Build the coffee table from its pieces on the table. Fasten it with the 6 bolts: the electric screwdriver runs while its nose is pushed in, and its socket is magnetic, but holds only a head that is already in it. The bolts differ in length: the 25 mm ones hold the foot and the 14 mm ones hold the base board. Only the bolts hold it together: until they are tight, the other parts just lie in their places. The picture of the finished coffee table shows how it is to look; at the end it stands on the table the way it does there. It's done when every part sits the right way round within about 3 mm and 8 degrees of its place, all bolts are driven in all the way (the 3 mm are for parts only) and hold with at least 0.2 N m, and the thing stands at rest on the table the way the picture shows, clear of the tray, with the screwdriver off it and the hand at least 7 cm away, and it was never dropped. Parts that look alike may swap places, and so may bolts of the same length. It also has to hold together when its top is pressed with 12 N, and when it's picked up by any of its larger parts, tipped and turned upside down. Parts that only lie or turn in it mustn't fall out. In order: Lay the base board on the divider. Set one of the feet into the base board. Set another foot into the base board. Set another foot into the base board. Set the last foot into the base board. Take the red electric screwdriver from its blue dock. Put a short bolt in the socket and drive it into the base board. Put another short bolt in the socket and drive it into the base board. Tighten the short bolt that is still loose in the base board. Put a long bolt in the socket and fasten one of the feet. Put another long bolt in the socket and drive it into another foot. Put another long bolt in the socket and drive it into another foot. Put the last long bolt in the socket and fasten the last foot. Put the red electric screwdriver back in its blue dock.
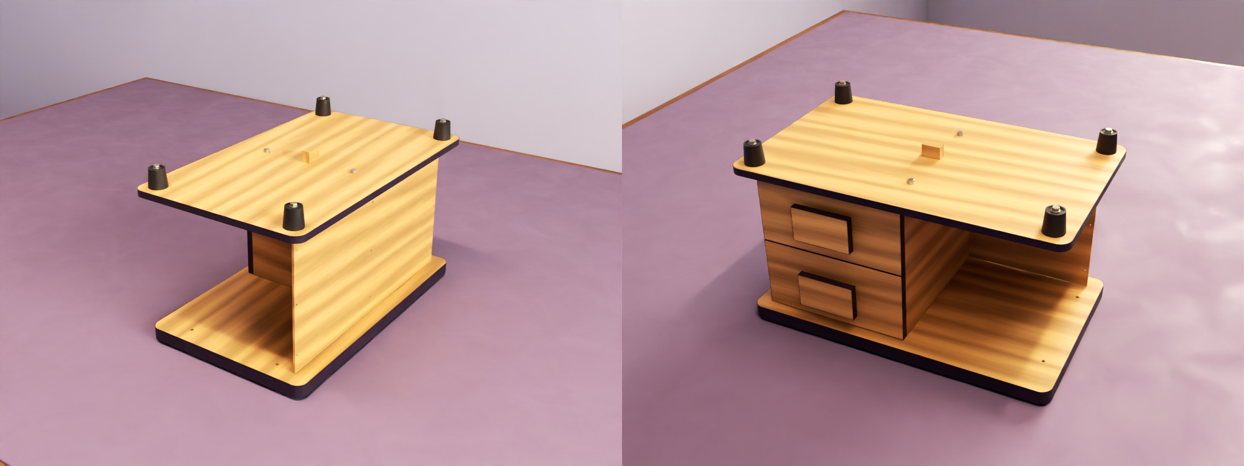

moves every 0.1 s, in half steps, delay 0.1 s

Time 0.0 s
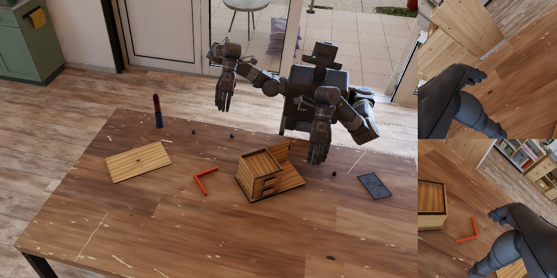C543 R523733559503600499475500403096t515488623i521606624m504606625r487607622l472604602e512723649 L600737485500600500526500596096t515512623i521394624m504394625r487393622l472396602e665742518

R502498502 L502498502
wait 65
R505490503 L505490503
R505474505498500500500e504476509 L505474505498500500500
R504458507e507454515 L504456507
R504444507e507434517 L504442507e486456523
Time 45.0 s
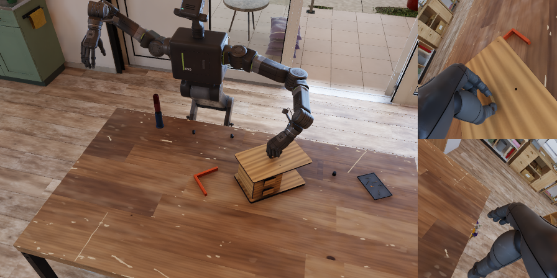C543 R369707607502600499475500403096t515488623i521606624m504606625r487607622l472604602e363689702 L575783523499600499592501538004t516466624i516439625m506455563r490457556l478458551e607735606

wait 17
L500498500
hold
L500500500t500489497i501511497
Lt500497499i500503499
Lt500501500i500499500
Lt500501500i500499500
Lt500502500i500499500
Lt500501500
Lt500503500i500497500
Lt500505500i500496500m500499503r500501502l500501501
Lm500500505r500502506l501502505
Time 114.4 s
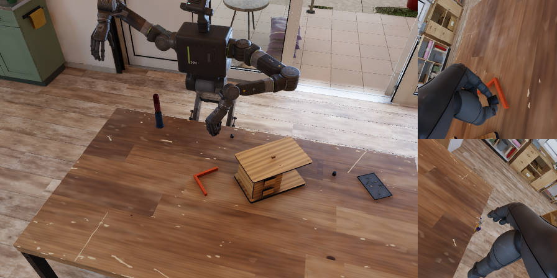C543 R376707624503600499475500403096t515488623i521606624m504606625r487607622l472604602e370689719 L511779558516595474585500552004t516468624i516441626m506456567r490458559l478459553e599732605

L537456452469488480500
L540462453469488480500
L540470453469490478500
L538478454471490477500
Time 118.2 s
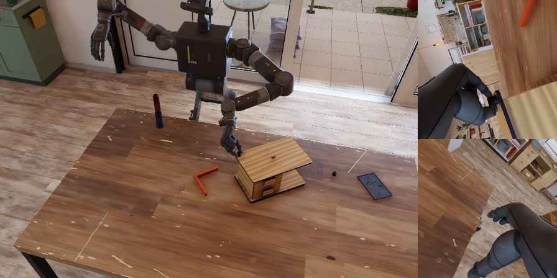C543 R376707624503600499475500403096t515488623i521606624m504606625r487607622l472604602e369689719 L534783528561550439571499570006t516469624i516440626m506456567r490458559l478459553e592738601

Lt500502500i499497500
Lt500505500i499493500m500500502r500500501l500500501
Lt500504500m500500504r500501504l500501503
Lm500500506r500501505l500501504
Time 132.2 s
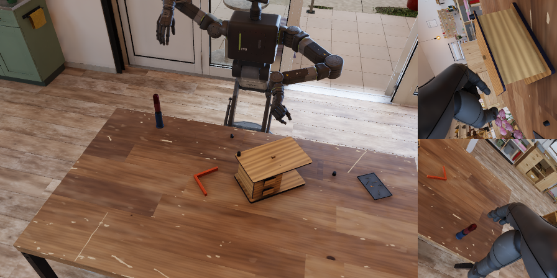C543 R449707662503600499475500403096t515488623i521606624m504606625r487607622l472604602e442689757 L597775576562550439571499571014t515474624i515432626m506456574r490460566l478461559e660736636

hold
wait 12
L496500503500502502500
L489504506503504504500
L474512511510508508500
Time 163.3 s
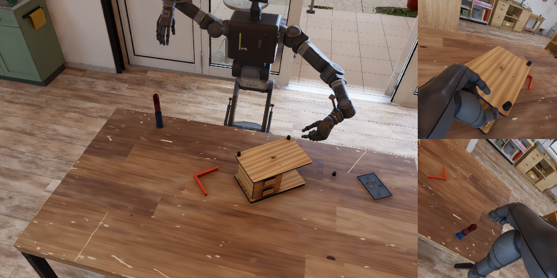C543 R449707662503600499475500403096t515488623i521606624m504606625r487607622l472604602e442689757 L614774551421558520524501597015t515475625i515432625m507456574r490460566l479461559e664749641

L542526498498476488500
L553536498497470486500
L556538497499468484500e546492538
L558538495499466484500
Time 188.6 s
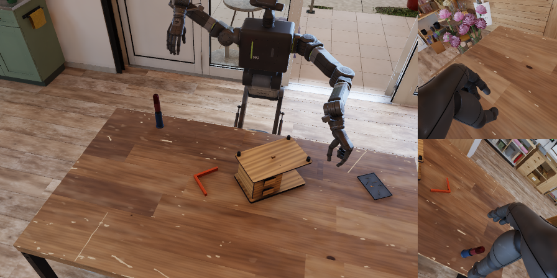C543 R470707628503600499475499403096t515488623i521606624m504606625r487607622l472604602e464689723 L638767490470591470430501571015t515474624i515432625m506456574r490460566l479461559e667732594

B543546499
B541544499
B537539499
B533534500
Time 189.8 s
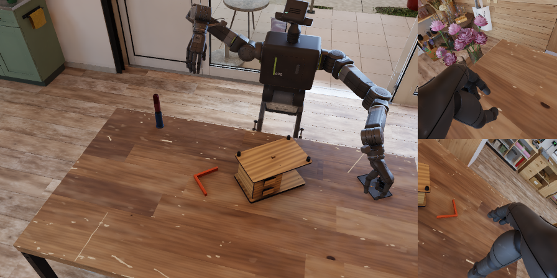C543 R490707595503600499474499403096t515488623i521606624m504606625r487607622l472604602e484689690 L658767456470591470430501572015t515474624i515432625m506456574r490460566l479461559e688732560

hold
hold
hold
hold
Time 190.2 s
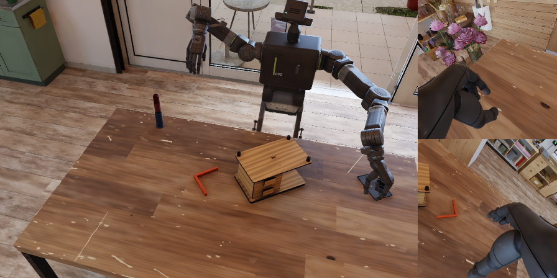C543 R491707594503600499474500403096t515488623i521606624m504606625r487607622l472604602e484689689 L658767456470591471430500572015t515474624i515432625m506456574r490460566l479461559e687732560

hold
hold
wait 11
L500498502
L498502511500504500500
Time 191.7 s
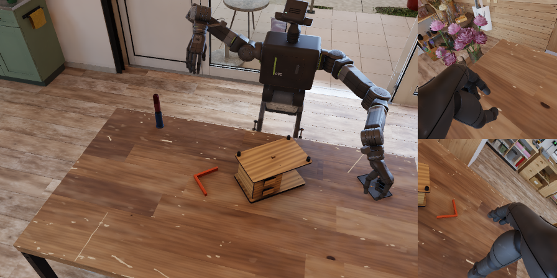C543 R490707595503600499474500403096t515488623i521606624m504606625r487607622l472604602e484689689 L658767456470591470430500572015t515474624i515432625m506456574r490460566l479461559e687732560

L494506522500508500500
L490514541500516500500
L483522560500524500500
L475528578500530502500
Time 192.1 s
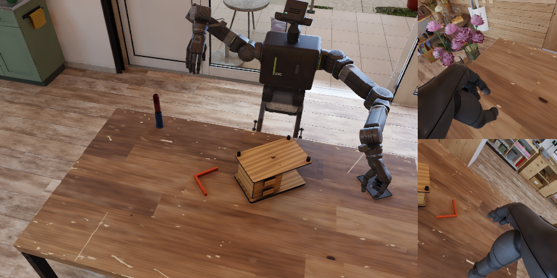C543 R490707594503600499474500403096t515488623i521606624m504606625r487607622l472604602e484689689 L656770462468591473436501577015t515474624i515432625m506456574r490460566l479461559e696734564

L469532588500534502500
L467534592500536500500
L469532590500536500500e557506542
L471532587502536502500
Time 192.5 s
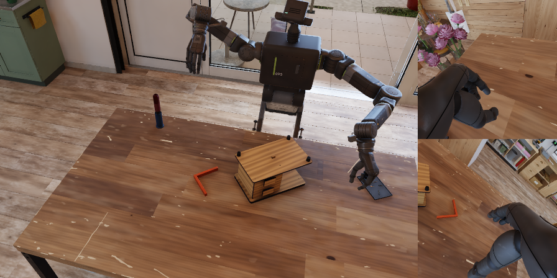C543 R491707595503600499474500403096t515488623i521606624m504606625r487607622l472604602e484689689 L650777480463591481457501590015t515474624i515432625m506456574r490460566l479461559e710738573

L471534587502536502500
L469536588500536502500
L467534590500536500500
L467532590502536500500
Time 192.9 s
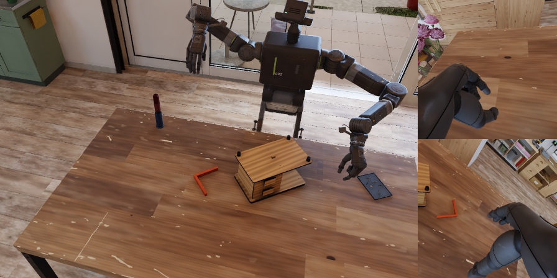C543 R491707595503600499474500403096t515488623i521606624m504606625r487607622l472604602e484689689 L643784499459591491481501598015t515474624i515432625m506456574r490460566l479461559e719739581

L465532591502536500500
L465534591500536502500
L465534589500536502500
L465534589502536500500e516498519
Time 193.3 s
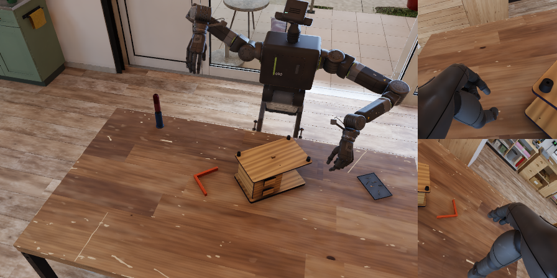C543 R491707595503600499474500403096t515488623i521606624m504606625r487607622l472604602e484689689 L636791519458591502507501600015t515474624i515432625m506456574r490460566l479461559e724741587

L468532586502536500500
L468532586500536502500
L468536586500536502500
L467536588500536500500
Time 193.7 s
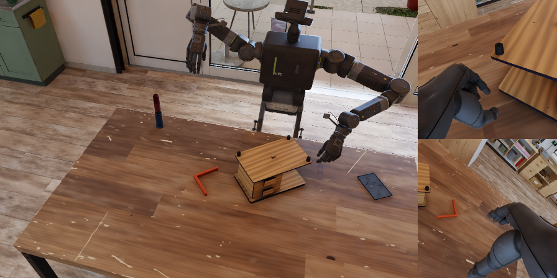C543 R491707595503600499474500403096t515488623i521606624m504606625r487607622l472604602e484689689 L629799540460591514535501594015t515474624i515432625m506456574r490460566l479461559e726741590

L466532586502534500500
L466534586502534500500
L464534587500536500500
L467532582500534500500
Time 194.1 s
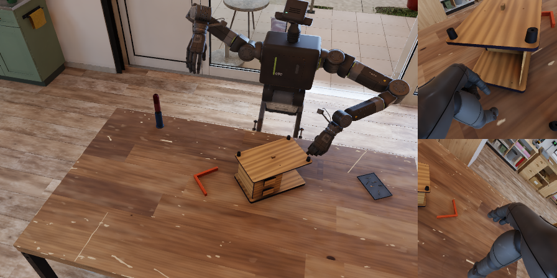C543 R491707595503600499474500403096t515488623i521606624m504606625r487607622l472604602e484689689 L622807559466591524558500582015t515474624i515432625m506456574r490460566l479461559e725744590

L472528575502530502500e490510490
L482520553502522500500
L488512533500514500500
L495506517
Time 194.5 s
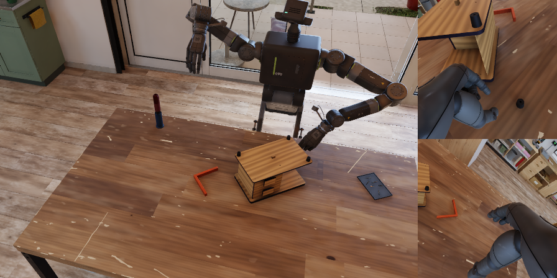C543 R490707595503600499474500403096t515488623i521606624m504606625r487607622l472604602e484689689 L618811571470591530570500571015t515474624i515432625m506456574r490460566l479461559e724746588

hold
hold
hold
hold
hold
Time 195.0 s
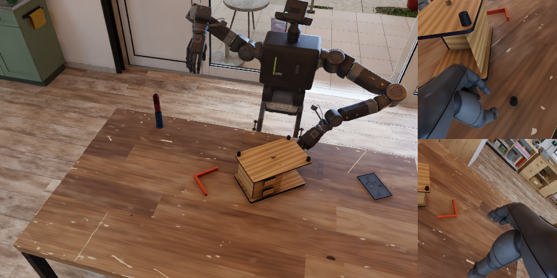C543 R491707595503600499474500403096t515488623i521606624m504606625r487607622l472604602e484689689 L618812572470591530571500571015t515474624i515432625m506456574r490460566l479461559e724747589

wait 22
L496504503
L491512508
L483526518
L471540530
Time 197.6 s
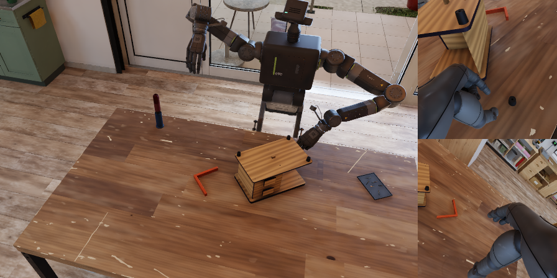C543 R491707595503600499474500403096t515488623i521606624m504606625r487607622l472604602e484689689 L616814574470591530571500571015t515474624i515432625m506456574r490460566l479461559e722749588

L468544533
L473536528
L480528520
L485522515
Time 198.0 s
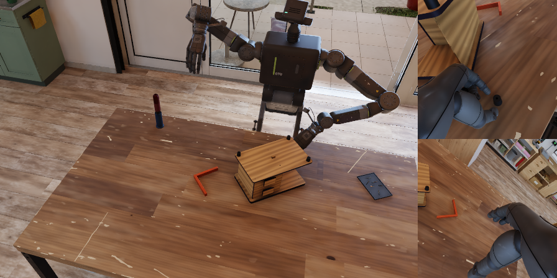C543 R490707595503600499474500403096t515488623i521606624m504606625r487607622l472604602e484689689 L610823580470591530571500571015t515474624i515432625m506456574r490460566l479461559e718758587

L490514510
hold
hold
hold
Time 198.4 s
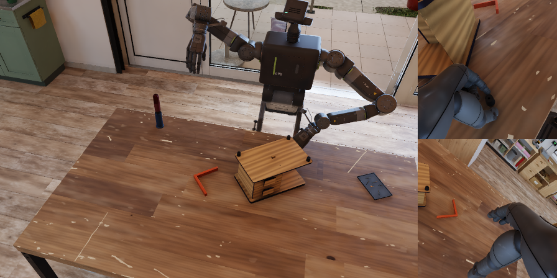C543 R490707595503600499474500403096t515488623i521606624m504606625r487607622l472604602e484689689 L609824581470591530571500571015t515474624i515432625m506456574r490460566l479461559e716761587

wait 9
Li500501500
Lt500495500i500505500
hold
Li500506500
Lt500496500i501506500
Lt500496500i501506500
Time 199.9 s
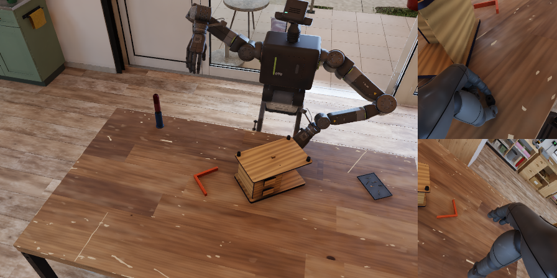C543 R490707595503600499474500403096t515488623i521606624m504606625r487607622l472604602e484689689 L609824581470591530571500571008t515470624i515437626m506456574r490460566l479461559e716761587

Lt500496500i501506500
Lt500498499i500504498
Lt501495498i501507497m500500497r500500497l500500498
Li501506498
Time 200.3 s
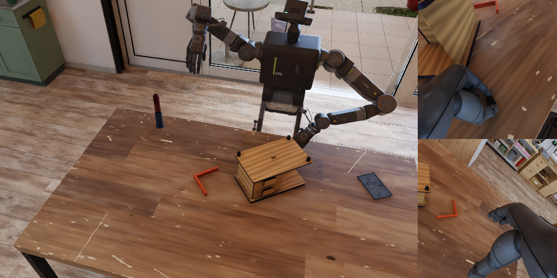C543 R490707595503600499474500403096t515488623i521606624m504606625r487607622l472604602e484689689 L609824581470591530571500571005t515469624i516441625m506456574r490460565l479461559e717761587

Lt501491498i501506499m500500497r500500497l500500497
Lm500500497r500500497
Lt501493499i501507498m500500497l500500498
Lm500500497r500499497l500499498
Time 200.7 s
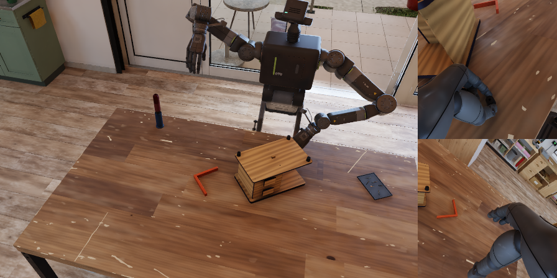C543 R490707595503600499474500403096t515488623i521606624m504606625r487607622l472604602e484689689 L609824581470591530571500571005t515468624i516441626m506456569r490460561l479461556e717761587

Lm500500497
Lt500493498l500499498
Lr500499499
hold
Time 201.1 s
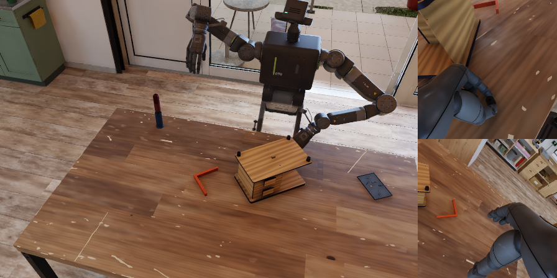C543 R490707595503600499474500403096t515488623i521606624m504606625r487607622l472604602e484689689 L609824581470591530571500571005t515468625i516441626m506456567r490459559l479460554e717761587

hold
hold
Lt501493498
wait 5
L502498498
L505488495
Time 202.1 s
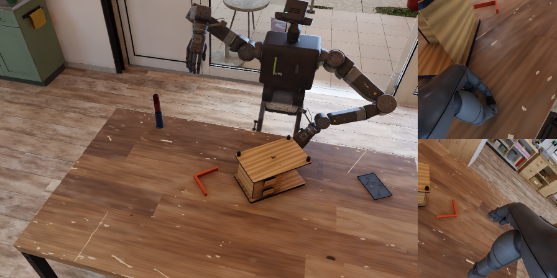C543 R490707595503600499474500403096t515488623i521606624m504606625r487607622l472604602e484689689 L609824581470591530571500571005t515468624i516441626m506456567r490458559l479460553e717760587

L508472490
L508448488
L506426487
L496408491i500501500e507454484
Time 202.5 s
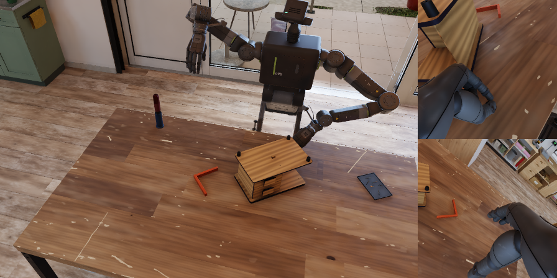C543 R491707595503600499474500403096t515488623i521606624m504606625r487607622l472604602e484689689 L610814579470591530571500571000t516462623i517447624m506456566r490458559l479460553e719755586

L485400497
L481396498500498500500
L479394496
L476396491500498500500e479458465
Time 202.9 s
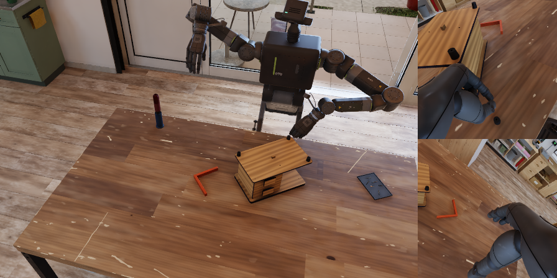C543 R490707595503600499474500403096t515488623i521606624m504606625r487607622l472604602e484689689 L606790578469591529570501572000t516462623i517448624m506456566r490458559l479460553e717747582

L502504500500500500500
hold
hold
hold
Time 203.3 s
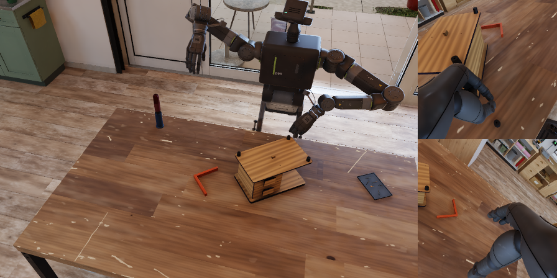C543 R491707595503600499474500403096t515488623i521606624m504606625r487607622l472604602e484689689 L607793578469591529570501572000t516462623i517448624m506456566r490458559l479460553e717746582

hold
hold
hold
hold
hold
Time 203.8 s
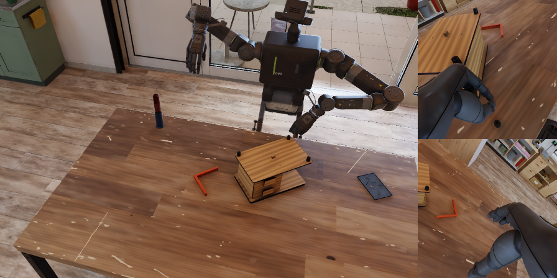C543 R490707595503600499474500403096t515488623i521606624m504606625r487607622l472604602e484689689 L607794578470591529570501572000t516462623i517448624m506456566r490458559l479460553e718746582

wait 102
L507502496t499502501i499498501m500500501r500501501l500500501
L517506493t499508501i499491501m500499503r500501504l500500503
L534516487t499511502i498486501m500501507r500500504l500501503
L548526484t500510501i499487500m500501506r500500504
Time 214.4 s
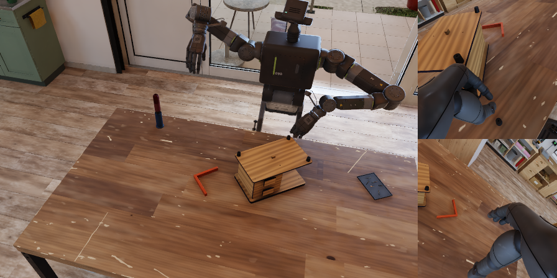C543 R490707595503600499474500403096t515488623i521606624m504606625r487607622l472604602e484689689 L610795577470591529570501572005t515468624i516440625m506456570r490459562l479460556e720745584

L557538480502502500500r500501504l500501504
L558548476i500497500m500500502
L538556478500502502500t500501500m500500501
L515556483
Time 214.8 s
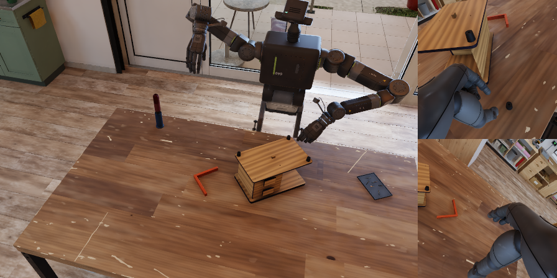C543 R491707595503600499474499403096t515488623i521606624m504606625r487607622l472604602e484689689 L621805573470590530571500571014t515474624i515432625m506457574r490460566l478461560e727743592

L496544491
L491528496
L491512498
L498504498
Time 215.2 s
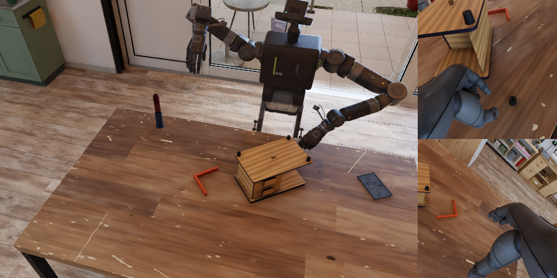C543 R490707595503600499474500403096t515488623i521606624m504606625r487607622l472604602e484689689 L620812572469590530571501571015t515474624i515432625m506457574r490460566l478461560e725747591

hold
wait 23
L500500500
L495508505
L490518510
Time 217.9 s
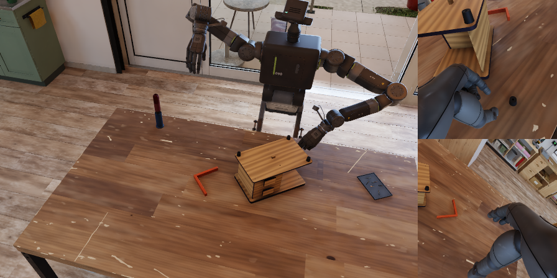C543 R491707595503600499474500403096t515488623i521606624m504606625r487607622l472604602e484689689 L619812572469590530571501571015t515474624i515432625m506457574r490460566l478461560e725747590

L479530518
L471542526
L469540529
L474534525
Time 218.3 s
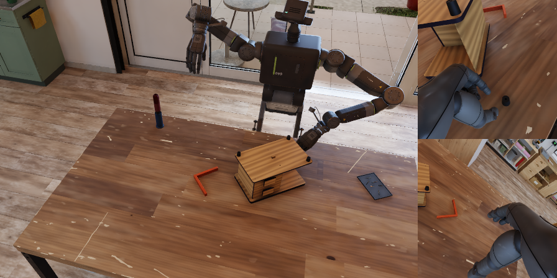C543 R491707595503600499474500403096t515488623i521606624m504606625r487607622l472604602e484689689 L615819577470590530571500571015t515474624i515432625m506457574r490460566l478461560e721755589

L483524518500500498500
L488518513
L493508505500500500500
L496502501
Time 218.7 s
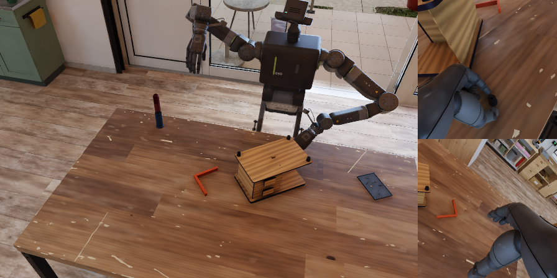C543 R490707595503600499474500403096t515488623i521606624m504606625r487607622l472604602e484689689 L611824580470591530571500571015t515474624i515432625m506457574r490460566l478461560e718760589

hold
hold
L502500500
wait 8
Lt500497500i500501500
Lt500495500i500504500
Lt500495500
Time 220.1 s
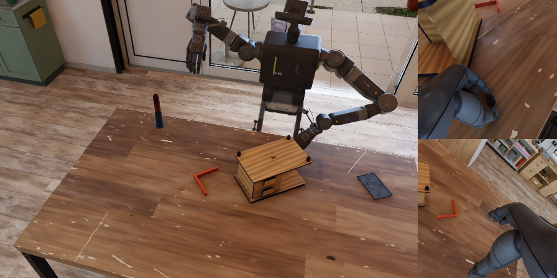C543 R490707595503600499474500403096t515488623i521606624m504606625r487607622l472604602e484689689 L611824580470591530571500571012t515472624i516433625m506457574r490460566l478461560e718760589

Lt500496500i500504500
Lt500496500i500504500
Lt500496500i500504500
Lt500496500i500504500
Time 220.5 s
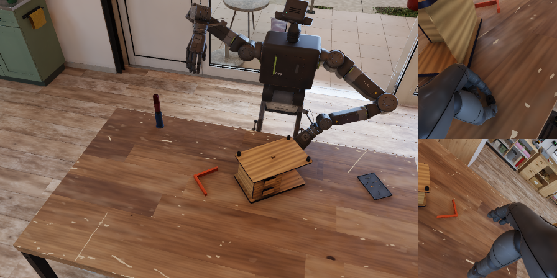C543 R490707595503600499474500403096t515488623i521606624m504606625r487607622l472604602e484689689 L611824580470591530571500571005t515468625i516438625m506457574r490460566l478461560e718760589

Lt500498499i500502499
Lt500495498i501505498m500500497r500500497l500500498
Ll501500497
Lt500494499i501506499m500500497r500500497
Lm500500497r500500497l501499497
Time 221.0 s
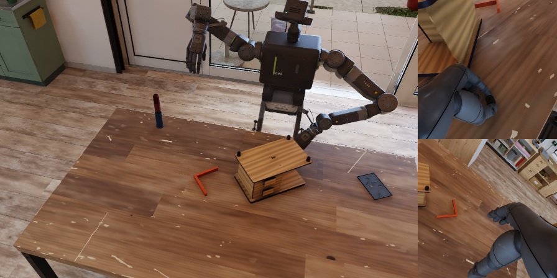C543 R490707595503600499474500403096t515488623i521606624m504606625r487607622l472604602e484689689 L611824580470591530571500571004t515467624i516439625m506456572r490460564l479461557e718760589

Lm500500497r500500497
Lt501494498m500500497l500500498
Lm500500497r500499498l500499498
hold
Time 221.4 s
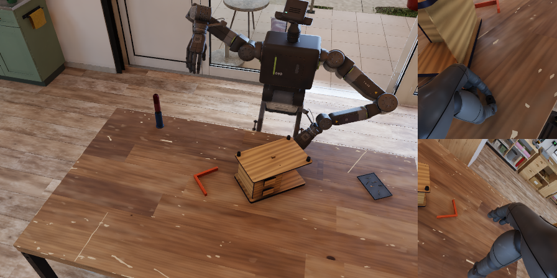C543 R490707595503600499474500403096t515488623i521606624m504606625r487607622l472604602e484689689 L611824580470591530571500571004t515467624i516439626m506456568r490460561l479460555e718760589

Ll500499499
Lr500499499
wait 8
L502498498
L505488495
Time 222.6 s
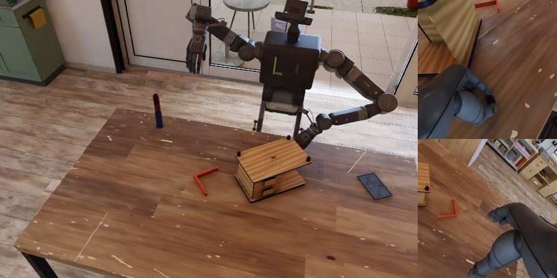C543 R490707595503600499474500403096t515488623i521606624m504606625r487607622l472604602e484689689 L611824580470591530571500571004t515467624i516439626m506456567r490458559l479459553e718760589

L508474490
L515452481
L517434472
L515418462
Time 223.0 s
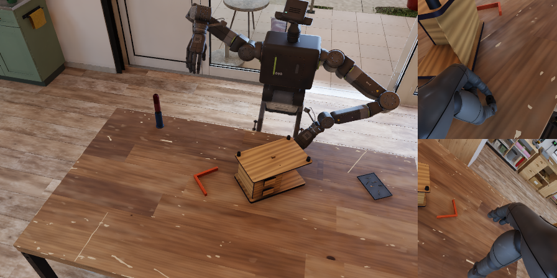C543 R490707595503600499474500403096t515488623i521606624m504606625r487607622l472604602e484689689 L613815577470591530571500571004t515467624i516439626m506456567r490458559l479459553e721753588

L509410455e512442487
L508404449500498500500
L510402449
L508402447502498500500
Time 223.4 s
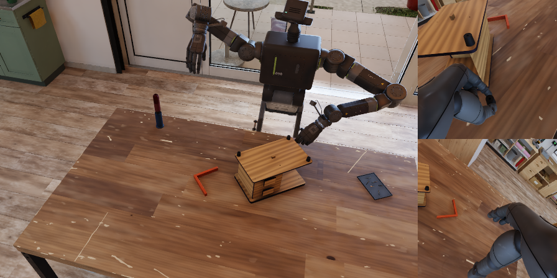C543 R490707595503600499474500403096t515488623i521606624m504606625r487607622l472604602e484689689 L615796567470591529570500571004t515467624i516439626m506456567r490458559l479459553e723743587

L505404442
L500412439500496500500
L497416433
L492426430500494500500t501495499
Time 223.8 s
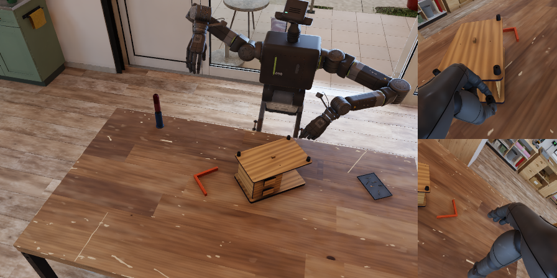C543 R491707595503600499474500403096t515488623i521606624m504606625r487607622l472604602e484689689 L615777554469591529568500573004t515466624i516439626m506456567r490458559l479459553e721737583

L485434425500492500500e468478463
L476444419500492500500
L466454411500490500500
L455472407500486500500
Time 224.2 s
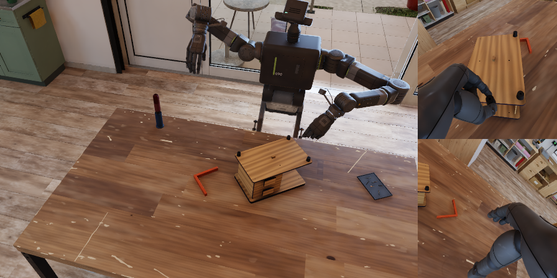C543 R491707595503600499474500403096t515488623i521606624m504606625r487607622l472604602e484689689 L612766540468591528565500576004t516467624i516439626m506456567r490458559l479459553e712733574

L448488411500486500500
L440504416498484500500e427498453
L435514421498482500500
L428522427498482500500
